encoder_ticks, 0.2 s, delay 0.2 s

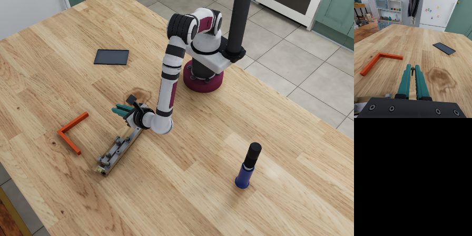R joints -24 55 98 -89 90 -55, 404 -47 100, 10 -90 -42, -99 -12 2, 11. Camera 710 585 940, -41 -43 -80, -72 69 0
1774,2672,3163,1034,3077,1426,11

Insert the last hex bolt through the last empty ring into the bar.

1673,2874,2886,850,3309,1261,7
